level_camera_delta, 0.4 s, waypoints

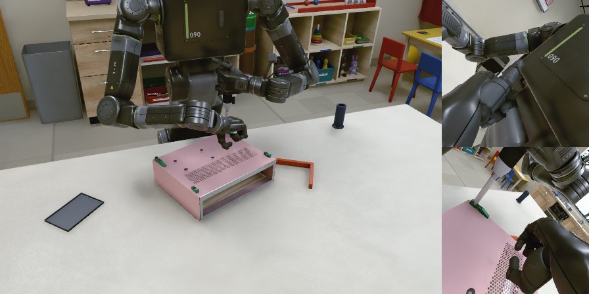R 45 659 1098, 25 96 13, 67 -27 69, 3, tips 17 34 106, 18 60 107, 7 43 74, -10 41 66, -22 39 60. L -5 476 1295, -52 -4 85, 85 8 52, 0, tips 65 -96 80, 22 -36 71, 5 -29 62, -11 -29 64, -29 -45 76. Base. Camera 792, 0 52 85, 100 0 0

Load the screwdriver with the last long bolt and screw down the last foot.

R500500500500500500501t500500500i500500500m500500500r500500500l500500500 L503500501500500500500t499500500i500499496m500497496r500498497l500500498 B500500500
